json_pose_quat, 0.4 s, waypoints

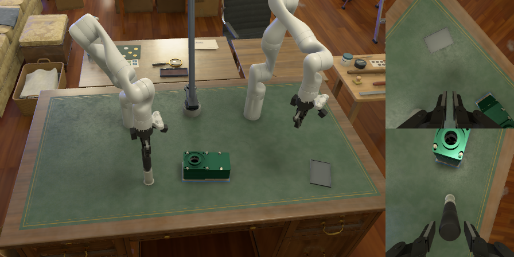R 457 -254 231, -1 -1 -100, 99 17 -1, 52. L 426 405 291, 0 0 -100, 71 -71 0, 10. Camera 1457 -208 1349, -70 10 -71, 12 99 2
{"right": {"position": [0.457, -0.254, 0.231], "rotation": [0.000, -0.644, -0.765, 0.004], "gripper": 0.052}, "left": {"position": [0.426, 0.405, 0.291], "rotation": [0.001, 0.924, 0.383, 0.002], "gripper": 0.010}}

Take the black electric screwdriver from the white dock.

{"right": {"position": [0.458, -0.252, 0.202], "rotation": [0.000, -0.644, -0.765, 0.001]}}
